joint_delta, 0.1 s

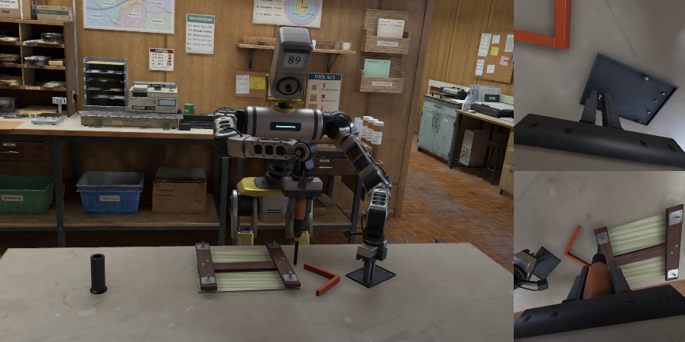R joints 86 6 -78 57 81 -97 50, 547 -28 986, 0 1 -100, 0 -100 -1, 34. L joints 50 23 -49 60 -132 89 -114, 541 219 779, 0 0 -100, -66 75 0, 11. Torso joints 426. Base. Camera 1874 -373 1515, -95 15 -28, 14 99 6

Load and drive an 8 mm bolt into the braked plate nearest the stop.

R501500500501500499500491 L514504502499507512494500 B500500500
